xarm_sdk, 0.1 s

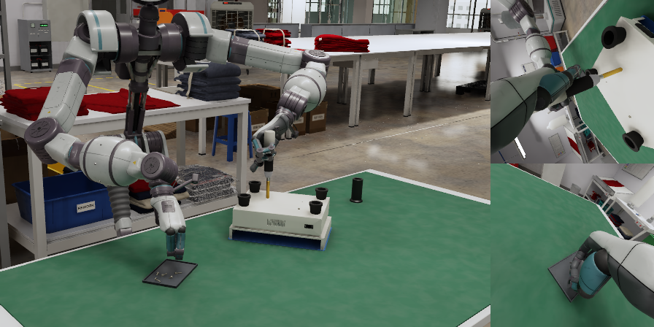R 875 -208 32, 2 6 -100, 96 -28 0, 0, tips 24 50 133, 28 66 135, 9 55 85. L 771 156 243, 86 -22 -45, 33 93 18, 0, tips 84 -118 98, 31 -53 101, 7 -52 91. Base. Camera 2297 -789 715, -84 47 -26, 48 88 3
right.set_servo_cartesian([875.3, -208.0, 32.2, 179.9, -3.9, 73.5])
right.set_gripper_position(0)
right.move_thumb(24.1, 49.6, 132.8)
right.move_index(27.7, 65.9, 135.0)
right.move_middle(9.0, 54.6, 84.6)
left.set_servo_cartesian([770.9, 156.1, 243.2, 158.1, 60.9, 140.9])
left.set_gripper_position(0)
left.move_thumb(83.6, -118.3, 97.8)
left.move_index(31.0, -53.1, 101.5)
left.move_middle(6.9, -52.3, 91.4)
base.move(0.0, 0.0, 0.0)

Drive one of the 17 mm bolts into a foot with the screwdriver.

right.set_servo_cartesian([873.1, -205.0, 41.2, 178.8, -2.5, 75.0])
right.set_gripper_position(4)
right.move_thumb(24.2, 51.0, 132.3)
right.move_index(28.0, 64.4, 134.2)
right.move_middle(8.9, 54.6, 84.4)
left.set_servo_cartesian([771.0, 156.1, 242.6, 158.1, 61.1, 140.9])
left.move_thumb(82.9, -118.3, 98.4)
left.move_index(31.4, -53.0, 94.7)
left.move_middle(7.2, -54.0, 84.9)
base.move(0.0, -0.1, 0.0)
